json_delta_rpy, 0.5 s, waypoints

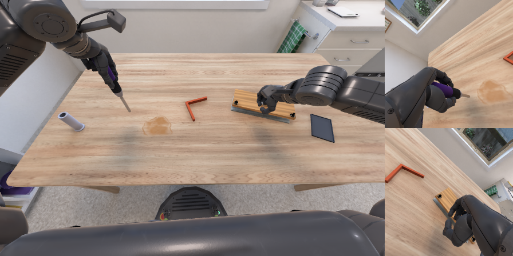R 433 -298 163, -1 0 -100, 100 0 -1, 1, tips 17 35 106, 18 59 107, 6 43 74, -10 40 66, -21 39 60. L 468 229 291, -7 4 -100, -97 -22 6, 23, tips 14 -26 124, 23 -64 125, 6 -65 125, -10 -43 56, -22 -42 51. Base. Head -3 53. Camera 106 -4 559, 53 -4 -85, -6 -100 1

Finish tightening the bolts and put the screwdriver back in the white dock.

{"right": {"position": {"x": 0.0, "y": 0.8, "z": 0.3}, "rotation": {"roll": 0.1, "pitch": 0.0, "yaw": 0.0}, "thumb": {"thumb_x": 0.1, "thumb_y": 0.1, "thumb_z": -0.2}, "index": {"index_x": -0.2, "index_y": 0.2, "index_z": 0.0}, "middle": {"middle_x": 0.1, "middle_y": -0.1, "middle_z": -0.7}, "ring": {"ring_x": 0.0, "ring_y": 0.1, "ring_z": -0.4}, "little": {"little_x": 0.1, "little_y": 0.0, "little_z": 0.1}}, "left": {"position": {"x": 0.1, "y": 1.0, "z": 0.7}, "grip": 0.08, "thumb": {"thumb_x": 0.2, "thumb_y": -24.0, "thumb_z": -8.0}, "index": {"index_x": -1.6, "index_y": 9.8, "index_z": -3.3}, "middle": {"middle_x": 0.1, "middle_y": 11.9, "middle_z": -4.9}, "ring": {"ring_x": 0.2, "ring_y": 0.9, "ring_z": -0.4}, "little": {"little_x": 0.4, "little_y": 0.0, "little_z": 0.1}}, "base": {"forward": 5.0, "left": 118.1, "turn_left": -0.5}}
